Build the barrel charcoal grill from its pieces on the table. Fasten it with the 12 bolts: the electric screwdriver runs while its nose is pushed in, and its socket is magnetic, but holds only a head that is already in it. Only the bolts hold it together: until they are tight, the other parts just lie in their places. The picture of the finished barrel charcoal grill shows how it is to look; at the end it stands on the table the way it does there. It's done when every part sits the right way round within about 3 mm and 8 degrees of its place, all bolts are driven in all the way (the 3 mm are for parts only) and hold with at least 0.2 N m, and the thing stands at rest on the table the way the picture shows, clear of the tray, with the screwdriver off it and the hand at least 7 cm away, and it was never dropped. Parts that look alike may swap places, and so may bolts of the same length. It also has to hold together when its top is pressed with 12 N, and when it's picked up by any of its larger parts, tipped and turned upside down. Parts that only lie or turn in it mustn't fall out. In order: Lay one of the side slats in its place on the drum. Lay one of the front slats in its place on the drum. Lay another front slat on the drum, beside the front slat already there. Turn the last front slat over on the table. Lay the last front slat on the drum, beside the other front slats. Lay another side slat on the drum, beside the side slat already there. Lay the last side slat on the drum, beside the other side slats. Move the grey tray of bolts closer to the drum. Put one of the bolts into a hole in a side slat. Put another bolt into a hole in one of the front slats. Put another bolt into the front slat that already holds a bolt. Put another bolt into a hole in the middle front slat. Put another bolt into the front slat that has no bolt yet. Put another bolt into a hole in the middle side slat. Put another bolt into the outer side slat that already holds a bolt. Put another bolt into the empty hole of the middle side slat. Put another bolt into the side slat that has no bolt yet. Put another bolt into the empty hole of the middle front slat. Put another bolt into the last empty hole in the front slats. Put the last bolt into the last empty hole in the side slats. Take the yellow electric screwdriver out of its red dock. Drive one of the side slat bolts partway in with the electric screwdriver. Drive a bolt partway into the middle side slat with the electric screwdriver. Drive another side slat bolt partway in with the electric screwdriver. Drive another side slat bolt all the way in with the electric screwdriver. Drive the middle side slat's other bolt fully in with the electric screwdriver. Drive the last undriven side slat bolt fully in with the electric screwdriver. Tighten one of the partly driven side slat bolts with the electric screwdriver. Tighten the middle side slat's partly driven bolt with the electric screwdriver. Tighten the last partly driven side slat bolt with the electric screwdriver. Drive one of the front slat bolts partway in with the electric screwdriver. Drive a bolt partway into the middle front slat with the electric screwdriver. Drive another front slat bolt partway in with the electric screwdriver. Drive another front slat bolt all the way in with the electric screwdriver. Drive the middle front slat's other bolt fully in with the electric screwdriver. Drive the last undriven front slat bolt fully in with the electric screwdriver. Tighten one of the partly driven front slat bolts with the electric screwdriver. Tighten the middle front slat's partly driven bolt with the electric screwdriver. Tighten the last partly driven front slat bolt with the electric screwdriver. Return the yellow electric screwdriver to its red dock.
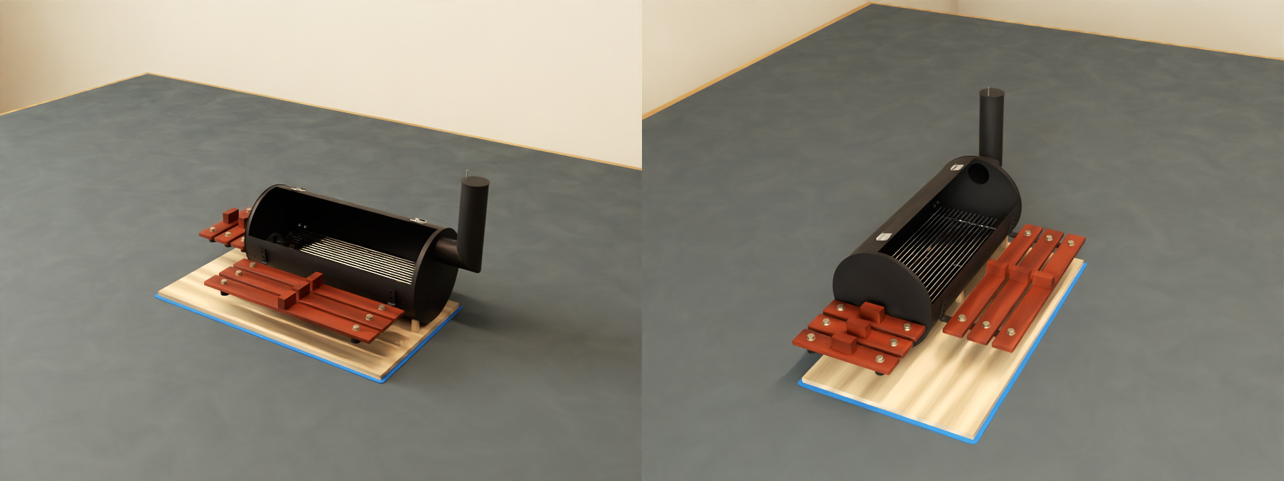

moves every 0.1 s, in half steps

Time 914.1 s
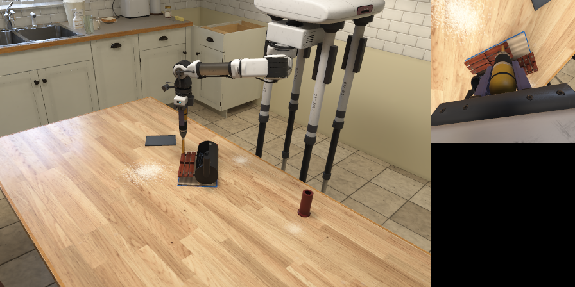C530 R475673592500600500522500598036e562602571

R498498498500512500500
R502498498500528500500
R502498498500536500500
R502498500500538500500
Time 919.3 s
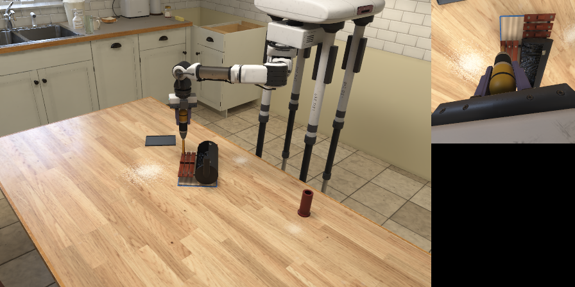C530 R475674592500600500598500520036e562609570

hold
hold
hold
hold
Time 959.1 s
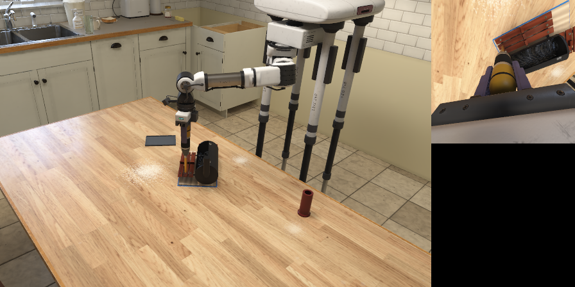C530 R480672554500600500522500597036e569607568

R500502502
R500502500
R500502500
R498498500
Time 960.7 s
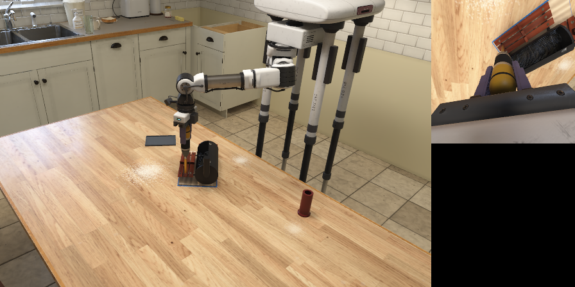C530 R480673554500600500541500591036e569609568

R500496500500538500500
R500496500500538500500
R500496500500538500500
R500496500500538500500
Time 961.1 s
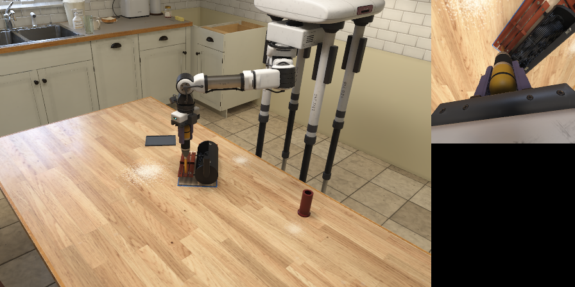C530 R480673554500600500562500579036e569610568

R500496500500540500500
R500496502500540500500
R500496502500538500500
R500496500500538500500
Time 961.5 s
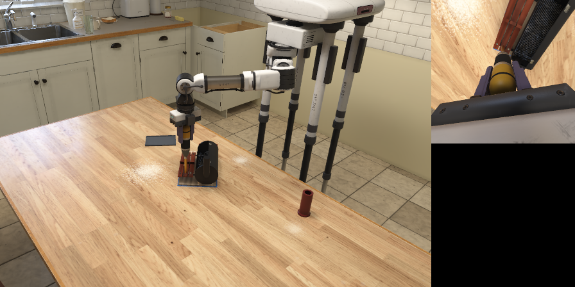C530 R480673554500600500584500555036e569611568

R500496500500538500500
R500496500500538500500
R500496500500538500500
R500496500502538500500
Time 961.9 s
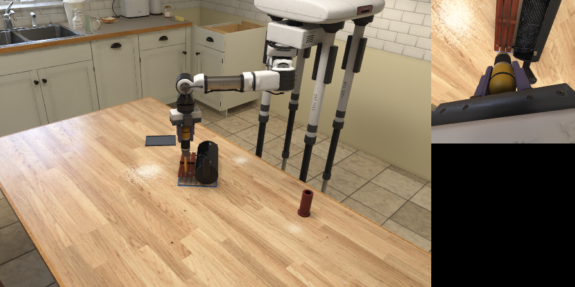C530 R480673554500600500596500529036e569612568

R500496500500528500500
R500496500500514500500
hold
R500494502
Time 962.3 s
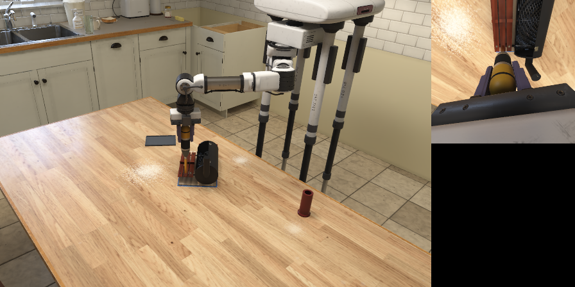C530 R480673554500600500598500519036e569612568

hold
R500496500
hold
R500498500
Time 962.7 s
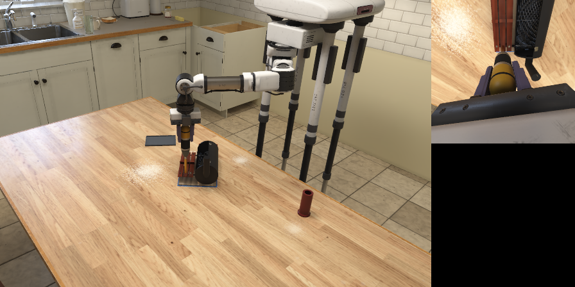C530 R480673554500600500598500519036e569612568

hold
hold
hold
hold
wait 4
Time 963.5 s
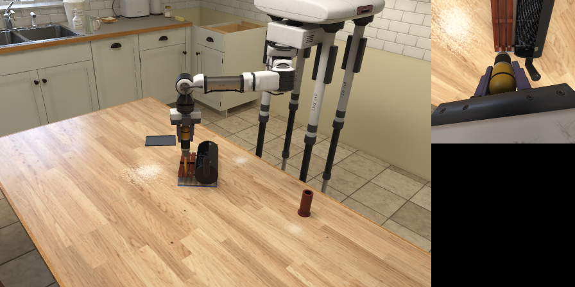C530 R480673554500600500598500519036e569612568

R500500502
R500502502
R500504502
R500506500
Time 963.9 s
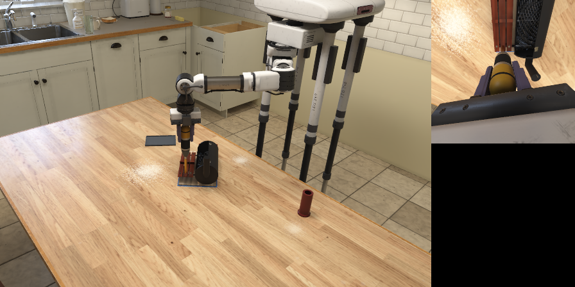C530 R480674554500600500598500519036e569612568

R500508500
R500508500
hold
R500508500
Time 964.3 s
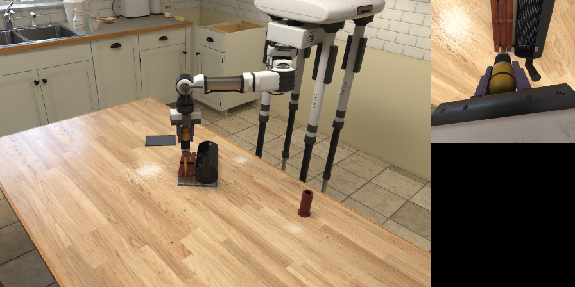C530 R480674554500600500598500519036e569612568

hold
hold
R502506500
hold
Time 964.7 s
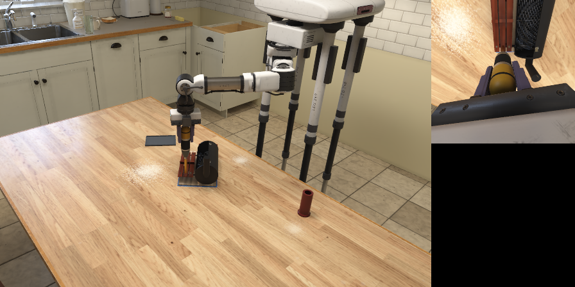C530 R480674554500600500598500519036e569612568

R502506502
hold
R501506504
hold
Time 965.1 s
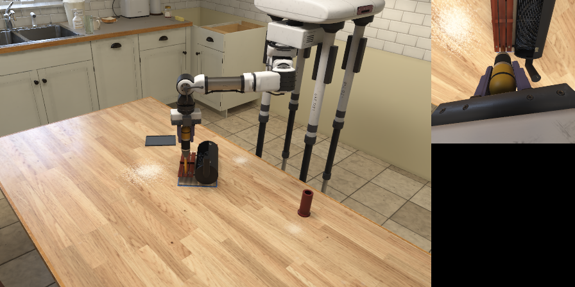C530 R480674554499600499598501519036e570612567

R498506502
R496506501
R498506500
hold
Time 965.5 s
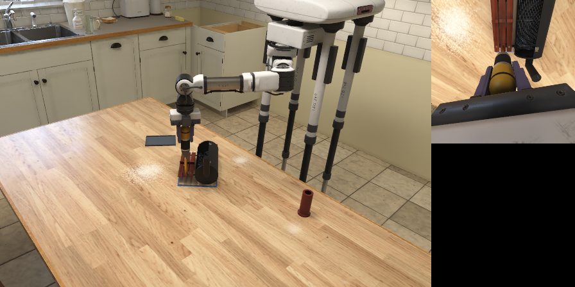C530 R480674554500600499598500519036e569612568

R502504500
hold
hold
hold
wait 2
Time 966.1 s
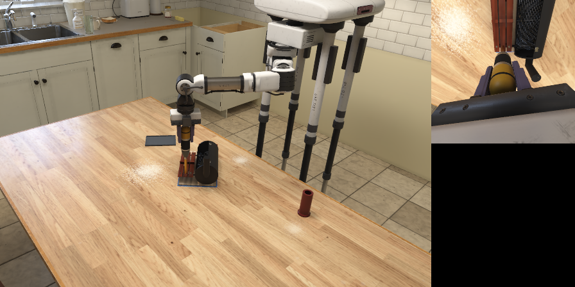C530 R480674554500600500598500519036e569612568

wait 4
R500504500
R500500500
R500498502
hold
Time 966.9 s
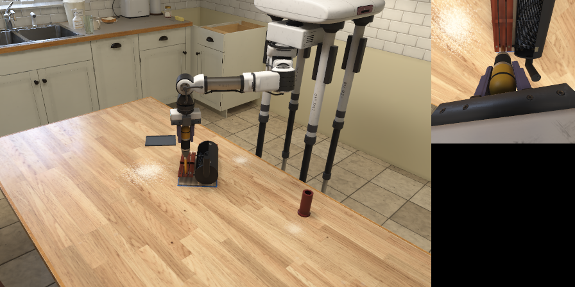C530 R480674554500600500598500519036e569612568

hold
hold
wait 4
R500500500
R500502498
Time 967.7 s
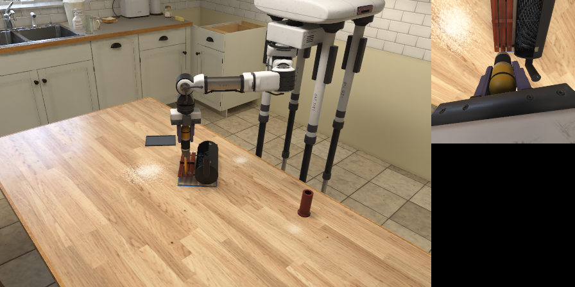C530 R480674554500600500598500519036e569612568

R500504498
R500506500
R500508500
R500508500
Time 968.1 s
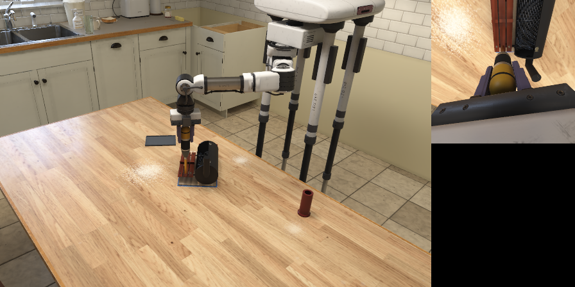C530 R480674554500600500598500519036e569613568

hold
hold
hold
hold
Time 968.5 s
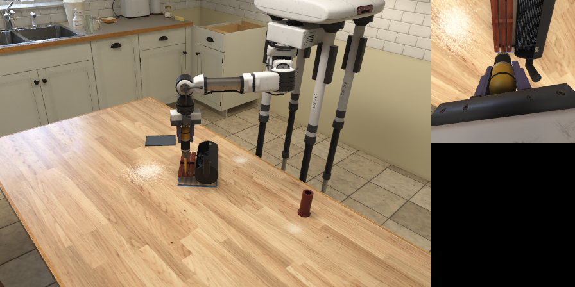C530 R480674554500600500598500519036e569613568

R500506500
hold
hold
R500506500
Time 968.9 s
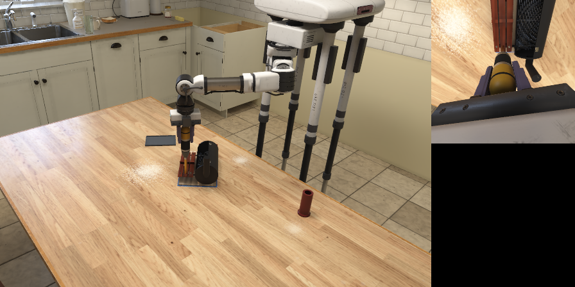C530 R480675554500600500598500519036e569613568

hold
hold
R500506500
hold
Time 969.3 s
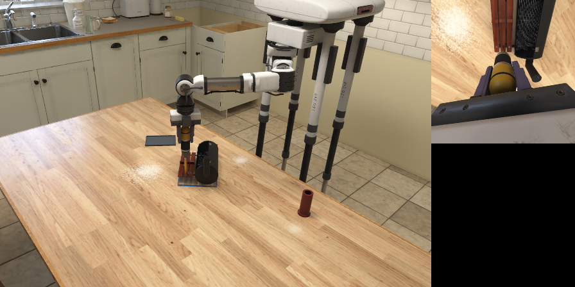C530 R480675554500600500598500519036e569613568

hold
hold
R500506500
hold
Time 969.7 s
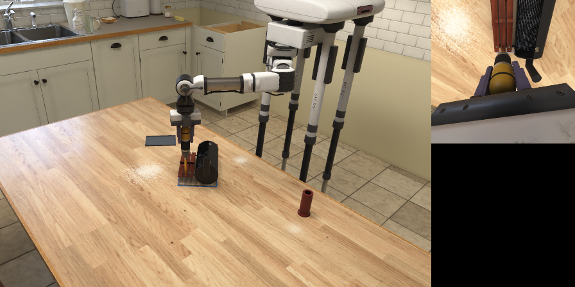C530 R480675554500600500598500519036e569613568

hold
R500508498
hold
hold
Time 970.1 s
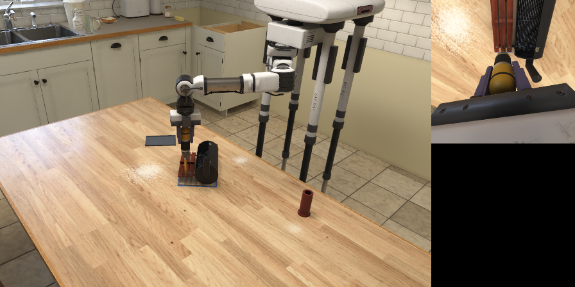C530 R480675554500600500598500519036e569613568

R500506500
hold
hold
hold
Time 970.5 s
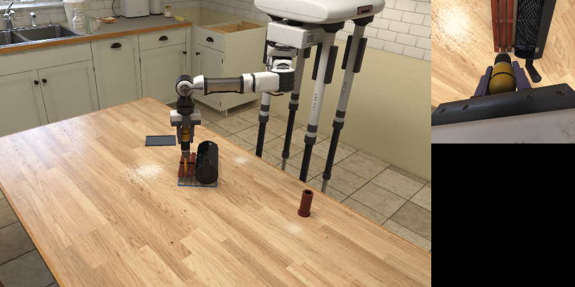C530 R480675554500600500598500520036e569613568

hold
hold
hold
hold
